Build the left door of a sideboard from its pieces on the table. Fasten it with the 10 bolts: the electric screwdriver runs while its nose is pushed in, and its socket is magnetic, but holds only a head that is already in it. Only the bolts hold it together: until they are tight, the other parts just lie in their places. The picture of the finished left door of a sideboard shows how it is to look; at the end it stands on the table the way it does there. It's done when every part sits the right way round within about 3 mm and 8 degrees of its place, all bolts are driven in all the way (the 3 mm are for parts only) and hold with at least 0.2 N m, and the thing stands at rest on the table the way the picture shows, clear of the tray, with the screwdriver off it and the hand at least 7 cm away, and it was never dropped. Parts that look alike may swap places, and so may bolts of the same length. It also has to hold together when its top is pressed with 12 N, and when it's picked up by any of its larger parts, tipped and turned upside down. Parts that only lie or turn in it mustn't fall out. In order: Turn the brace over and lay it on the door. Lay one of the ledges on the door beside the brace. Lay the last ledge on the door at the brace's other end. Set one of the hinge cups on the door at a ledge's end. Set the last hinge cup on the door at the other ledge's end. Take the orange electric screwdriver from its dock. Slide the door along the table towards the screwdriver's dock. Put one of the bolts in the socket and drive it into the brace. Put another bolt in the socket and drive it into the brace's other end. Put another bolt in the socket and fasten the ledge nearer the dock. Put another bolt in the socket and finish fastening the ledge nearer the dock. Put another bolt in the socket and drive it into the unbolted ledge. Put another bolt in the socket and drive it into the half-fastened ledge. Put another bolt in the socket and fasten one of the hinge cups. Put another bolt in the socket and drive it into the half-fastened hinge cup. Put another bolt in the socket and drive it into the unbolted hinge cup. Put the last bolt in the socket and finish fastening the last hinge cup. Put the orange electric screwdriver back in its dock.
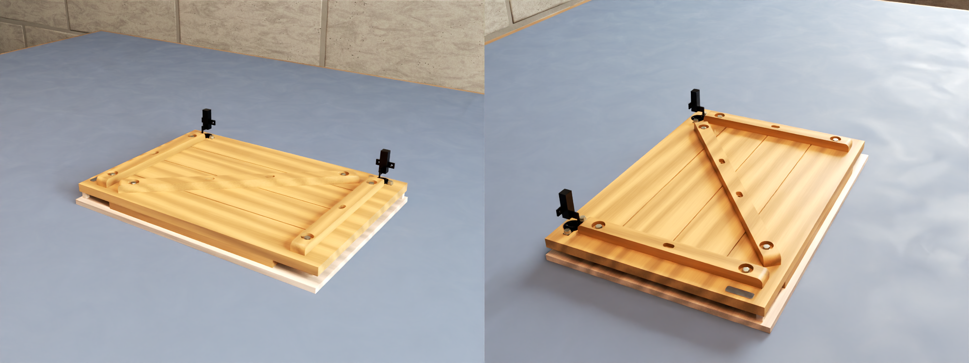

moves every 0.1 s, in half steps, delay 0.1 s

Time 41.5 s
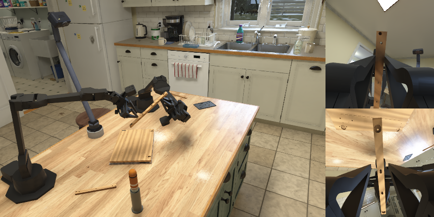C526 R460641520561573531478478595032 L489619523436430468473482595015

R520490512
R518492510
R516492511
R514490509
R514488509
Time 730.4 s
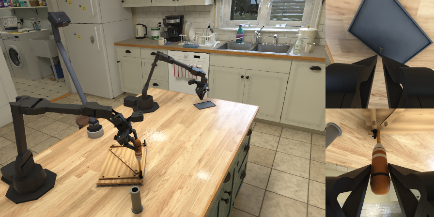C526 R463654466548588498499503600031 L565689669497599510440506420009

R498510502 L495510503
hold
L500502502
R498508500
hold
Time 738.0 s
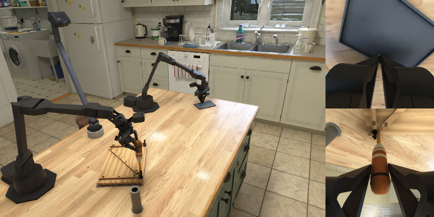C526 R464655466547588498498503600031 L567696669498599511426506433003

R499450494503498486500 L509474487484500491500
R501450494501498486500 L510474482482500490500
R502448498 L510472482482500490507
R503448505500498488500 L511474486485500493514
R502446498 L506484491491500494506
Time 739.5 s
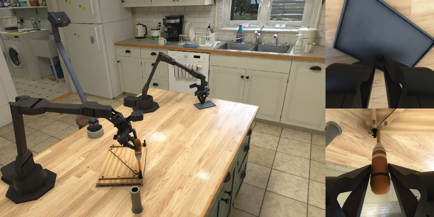C526 R463652466548588499497502600031 L567697667500600499426499433007

R504446501500500488500
L502504500
hold
hold
hold
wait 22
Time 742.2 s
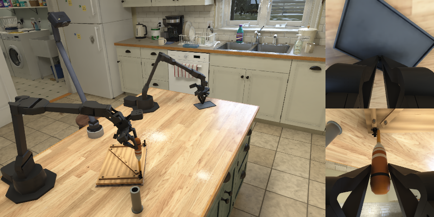C526 R463651466549587499498502600031 L567697667500600499426499433007

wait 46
L502502500500500500505
L510486500501500496500
L518468500500500492500
L520464500500500490500
L520464500
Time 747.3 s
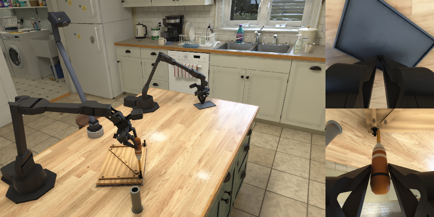C526 R463651466549587499498502600031 L568696667500600499426499433009

hold
L516464499
L514448503500504492500
L511430506500508492500
L510420512500516490503
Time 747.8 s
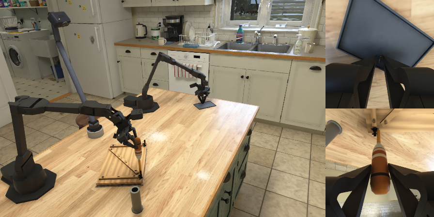C526 R463651466549587499498502600031 L568694667500600499424499434012

L507424518500522490500
L501464515501520494497
L496506509500514498497
L497518504500506500500
L498518502
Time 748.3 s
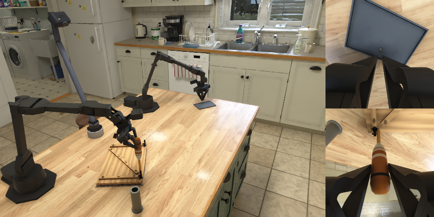C526 R463651466549587499498502600031 L567691668500600499417499444012

L500508502
hold
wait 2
L502496502500500498503
hold
L502496502500500498497
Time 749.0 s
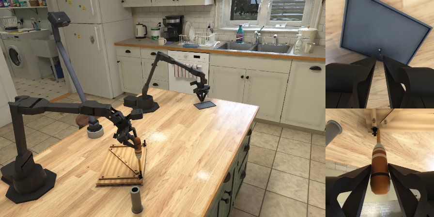C526 R463651466549587499498502600031 L566693668499600499417499444014

hold
hold
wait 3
L504494503500500498503
hold
L504494503500500498497
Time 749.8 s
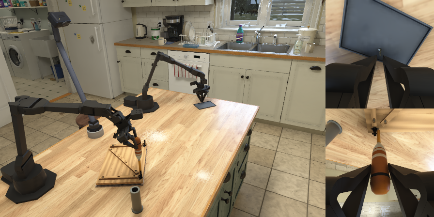C526 R463651466549587499498502600031 L566693668499600499417499444014

hold
hold
hold
hold
hold
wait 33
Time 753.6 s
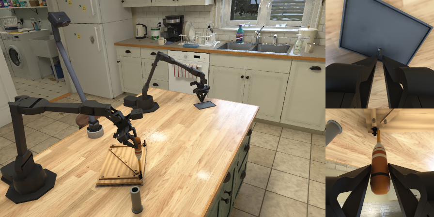C526 R463650466549587499498502600031 L566693669499600499417498444010

L508494500501504496500
L515496497501512496500
L518498493499518494500
L520500492499520494500
L516502491499516494500
L507506493501508496500
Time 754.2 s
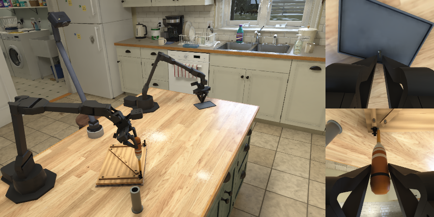C526 R463650466549587499498502600031 L567695668499600499412499452010

L503508495500504498500
L501506496
L500506498
hold
L502502500
